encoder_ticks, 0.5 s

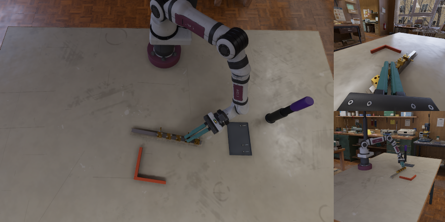R joints -43 72 81 -102 100 -55, 448 105 61, 49 -84 -25, -87 -49 -4, 6. Camera 559 9 781, -30 1 -95, -1 100 1
1557,2863,2966,884,3182,1418,6

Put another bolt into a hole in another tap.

1557,2881,2952,884,3181,1424,21
